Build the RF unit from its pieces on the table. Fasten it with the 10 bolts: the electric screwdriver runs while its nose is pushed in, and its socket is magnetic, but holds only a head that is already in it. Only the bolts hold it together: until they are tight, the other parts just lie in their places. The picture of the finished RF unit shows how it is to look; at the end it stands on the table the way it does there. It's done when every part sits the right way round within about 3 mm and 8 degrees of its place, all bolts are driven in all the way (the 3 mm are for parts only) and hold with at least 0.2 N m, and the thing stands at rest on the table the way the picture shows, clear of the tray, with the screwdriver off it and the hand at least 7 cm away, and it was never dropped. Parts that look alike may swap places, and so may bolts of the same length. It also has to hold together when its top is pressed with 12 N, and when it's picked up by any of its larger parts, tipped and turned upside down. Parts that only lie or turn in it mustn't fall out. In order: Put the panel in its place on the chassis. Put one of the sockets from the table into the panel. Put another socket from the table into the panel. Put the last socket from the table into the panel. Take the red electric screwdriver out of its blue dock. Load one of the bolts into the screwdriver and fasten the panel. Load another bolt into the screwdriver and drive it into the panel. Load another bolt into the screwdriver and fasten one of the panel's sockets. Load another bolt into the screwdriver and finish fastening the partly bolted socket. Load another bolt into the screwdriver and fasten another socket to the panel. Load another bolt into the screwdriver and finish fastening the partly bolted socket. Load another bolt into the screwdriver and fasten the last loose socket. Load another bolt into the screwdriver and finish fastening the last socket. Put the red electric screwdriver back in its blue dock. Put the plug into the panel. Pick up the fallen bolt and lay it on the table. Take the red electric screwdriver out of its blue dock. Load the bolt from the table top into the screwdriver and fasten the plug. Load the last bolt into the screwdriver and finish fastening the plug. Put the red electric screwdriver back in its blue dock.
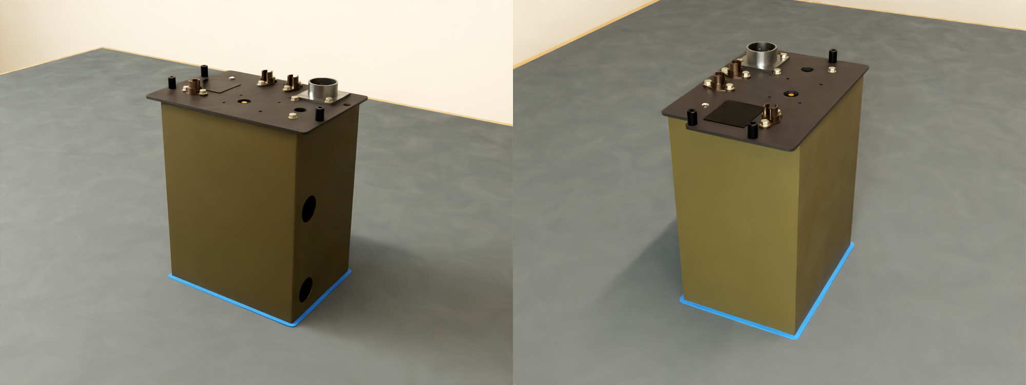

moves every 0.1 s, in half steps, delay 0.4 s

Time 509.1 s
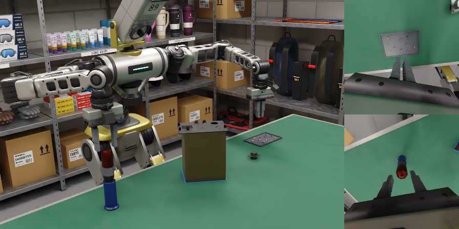C516 R444606545499600499584501555046e376562564 L590630682500600500405500468008e558566746

R502532500
R504520500
R502512500
hold
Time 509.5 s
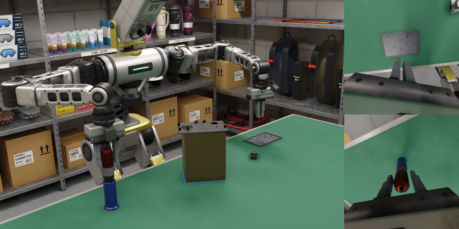C516 R444620545499600500585501553046e375565565 L590630682500600500405500468008e558566746

hold
R500500500500500498460
R500500500500500500460
R500500500500500500460
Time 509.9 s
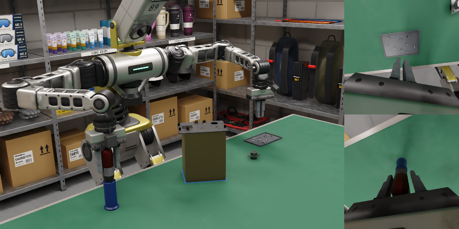C516 R444624545499600500585501553046e375566565 L590630682500600500405500468008e558566746

R500500502500500500490
R500500502500500500490
R500500502502500500490
hold
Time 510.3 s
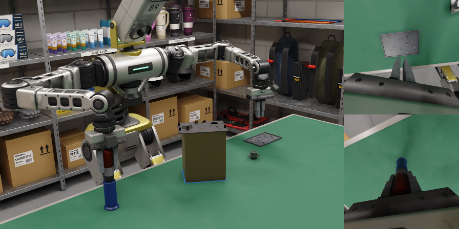C516 R444624545499600499585501553033e375566565 L590630682500600500405500468008e558566746

hold
hold
hold
hold
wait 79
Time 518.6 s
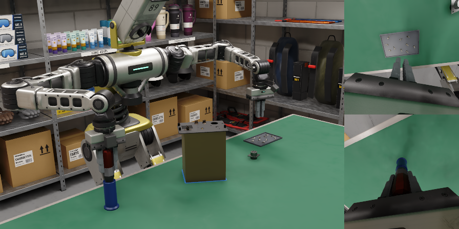C516 R444624545500600499585501553033e375566565 L590630682500600500405500468008e558566746

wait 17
R500498502 L500502500500506500500
R500496500 L502504500500514500500
R500488500 L504506502500526500500
R500478502 L506510501500540500500
R500464500 L508514503500558500500
R500450498 L512518503500572500500
R502438498 L514518502500582500500
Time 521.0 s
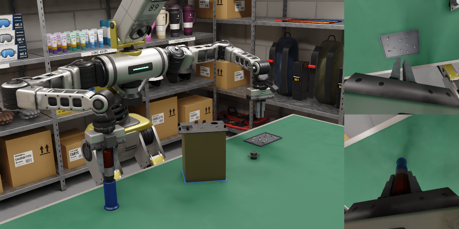C516 R444624545500600500585500553033e375567565 L590630682500600500404500473008e558566745

R504430502 L512520501500588500500
R507426507 L510520501500592500500
R512426515e515476492 L510520501500592500500
R521428522 L512520501498592500500
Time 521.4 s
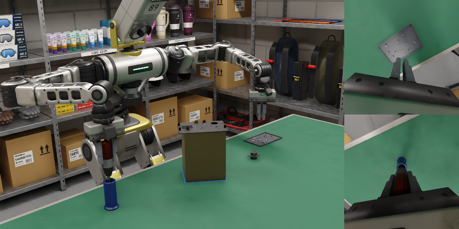C516 R444615545500600500585500553033e375565565 L593634682500600500402500521008e558567745

R529432527 L514522502500590500500
R540436536500498500500 L514522502500590500500
R550436547 L512520501500590500500
R555440554e556462483 L510522501500584500500
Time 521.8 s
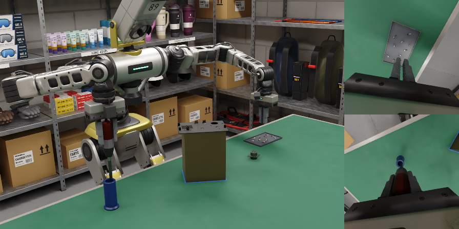C516 R446599547500600500585500553033e377562564 L595638682500600500437500578008e559568743

R557446558e555450492 L510524501500572498500
R557450562500498500500e556440498 L510524501500556500500
R558452564e557440502 L508524499500540500500
R560456566 L504524498500524500500
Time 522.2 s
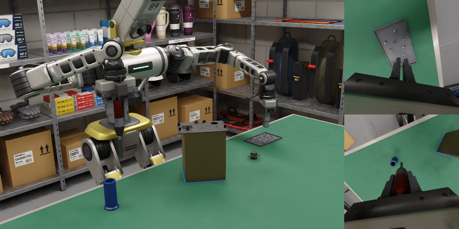C516 R454587554500600500584500554033e386556560 L598642682500600500490500600008e560569742

R564462569 L502524500500512500500
R568468571500498500500e577458507 L500518500
R570474570 L500514500
R568478571500498498500 L500508500
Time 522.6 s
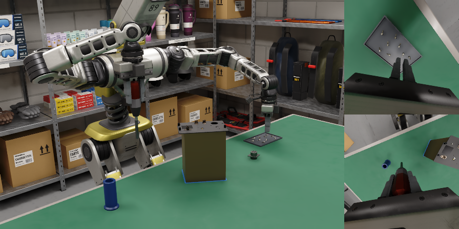C516 R468575569499600499584501555033e398544559 L600648682500600500535500594008e561572740

R569482573
R566486571e578470529
R566492569500498500500
R568498569
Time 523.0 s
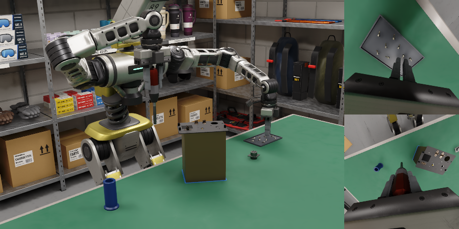C516 R482569584499600499583501555033e415535560 L600651682500600500539500592008e562573739

R568504569
R566512571500498498500e573488544
R566518571
R566522569
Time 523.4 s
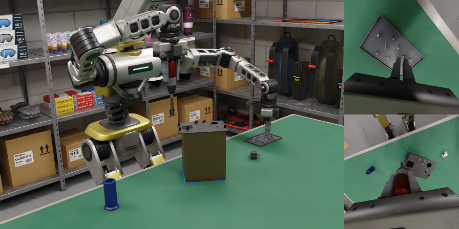C516 R497567599499600499583501556033e433530566 L600652682500600500538500592008e562574739

R566524565502498500500
R559524560
R548520549
R534516534
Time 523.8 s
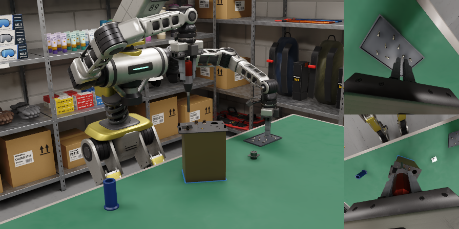C516 R512570614500600499582501557033e450527576 L600651682500600500538500592008e562573739

R522512520
R511508511
hold
hold
